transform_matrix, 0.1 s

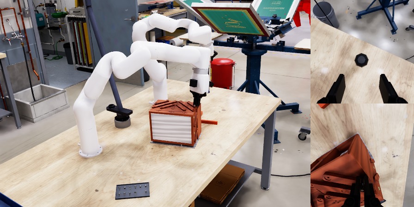R 488 81 230, -6 -18 -98, 97 -24 -1, 6. L 219 688 270, -22 45 -87, 90 44 0, 62. Camera 1299 -1315 907, -57 73 -39, 80 59 -7
right matrix: 0.237 0.970 -0.055 0.488 0.953 -0.243 -0.180 0.081 -0.188 -0.010 -0.982 0.230; gripper: 0.006
left matrix: -0.377 0.900 -0.221 0.219 0.779 0.437 0.449 0.688 0.501 -0.003 -0.866 0.270; gripper: 0.062

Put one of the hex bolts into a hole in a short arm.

right matrix: 0.238 0.970 -0.053 0.488 0.952 -0.243 -0.184 0.081 -0.191 -0.007 -0.982 0.230; gripper: 0.000
left matrix: -0.377 0.900 -0.220 0.219 0.780 0.436 0.449 0.688 0.500 -0.003 -0.866 0.270
